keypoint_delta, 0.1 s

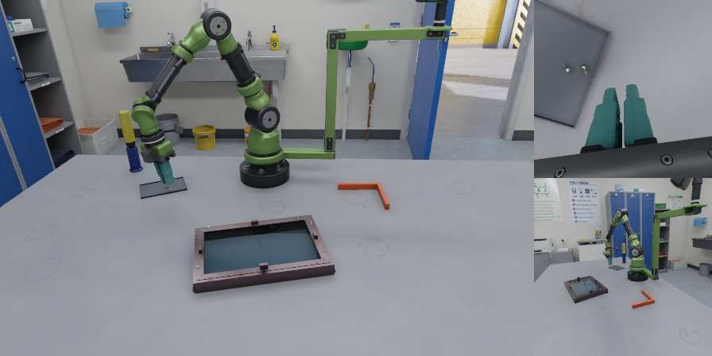R -328 512 1035, 14 99 2, 80 -11 -59, 10. Camera 581, -2 45 89, 100 4 0

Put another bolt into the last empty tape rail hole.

R490504539491502485491501484
